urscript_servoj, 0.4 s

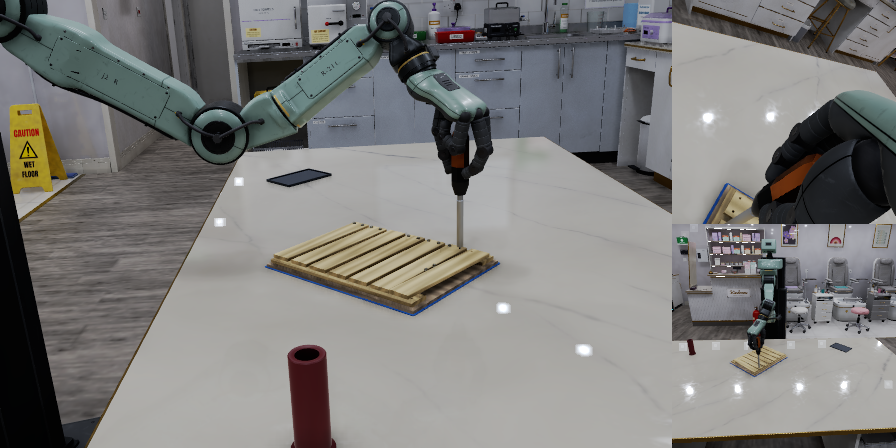R joints -14 51 75 -24 -96 37, 816 117 172, 1 3 -100, 86 -51 -1, 19, tips 21 37 148, 31 73 150, 9 77 149, -13 51 67. Torso joints 510. Base. Camera 870 -999 445, -23 92 -32, 97 22 -5
servoj([-0.2484, 0.8817, 1.3005, -0.4224, -1.6739, 0.6395])
rq_move(213)
set_thumb([0.021, 0.037, 0.148])
set_index([0.031, 0.073, 0.150])
set_middle([0.009, 0.077, 0.149])
set_ring([-0.013, 0.051, 0.067])
set_torso([0.510])
set_base([0.000, 0.000, 0.0000])

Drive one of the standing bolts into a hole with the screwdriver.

servoj([-0.2485, 0.8782, 1.2901, -0.4223, -1.6669, 0.6428])
rq_move(246)
set_thumb([0.026, 0.077, 0.132])
set_index([0.027, 0.053, 0.141])
set_middle([0.008, 0.060, 0.142])
set_base([0.000, 0.000, -0.0001])
